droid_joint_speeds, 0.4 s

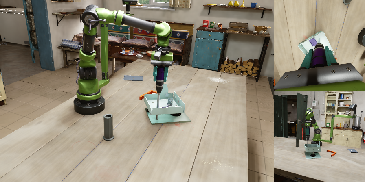R joints 51 22 72 97 -48 91 -108, 382 39 994, 0 0 -100, -96 -27 0, 37. Camera 668 -895 1361, -36 84 -41, 91 41 4

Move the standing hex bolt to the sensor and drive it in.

[0.03, 0.07, 0.10, -0.01, -0.11, 0.06, -0.70, 0.71]
